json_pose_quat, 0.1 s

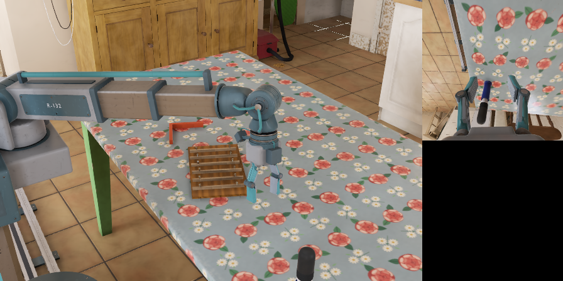R 481 -608 205, -8 -16 -98, 99 5 -9, 60. Base. Camera -124 -1386 914, 44 75 -50, 86 -52 -2
{"arm": {"position": [0.481, -0.608, 0.205], "rotation": [0.025, 0.683, 0.725, -0.084], "gripper": 0.060}, "base": [0.000, 0.000, 0.000]}

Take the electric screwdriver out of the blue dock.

{"arm": {"position": [0.466, -0.675, 0.219], "rotation": [0.014, 0.662, 0.747, -0.059]}}
